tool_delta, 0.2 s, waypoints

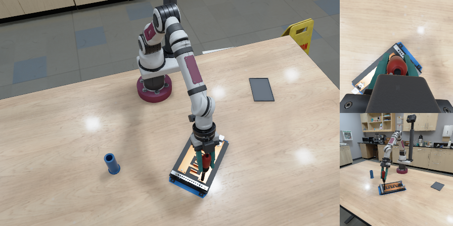R 105 809 363, 10 94 -32, -96 0 -29, 30. Camera 972, -2 81 59, 100 2 0

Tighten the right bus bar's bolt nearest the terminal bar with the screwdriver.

R498500504500501499470
